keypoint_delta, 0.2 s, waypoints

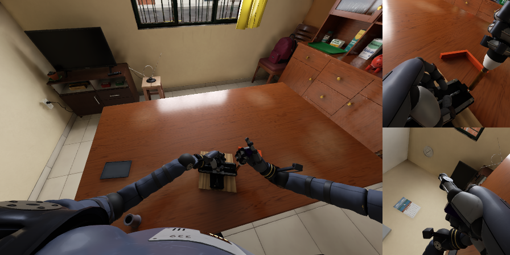R 182 469 241, -95 -26 -19, -17 -10 98, 0, tips 65 96 78, 21 35 77, 5 33 71, -11 31 66, -27 36 69. L 170 630 270, 72 61 -33, -41 0 -91, 3, tips 17 -34 106, 18 -60 108, 6 -44 74, -10 -40 66, -21 -39 59. Base. Head 9 50. Camera 705, 0 77 64, 100 0 0

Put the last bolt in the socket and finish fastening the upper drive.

R502501501500500500500500500t499501501i500500495m500502494r500502497l500500497 L500500500502500504498500496t500499500i500500500m500500500r500500500l500500500 B500500500 E500500
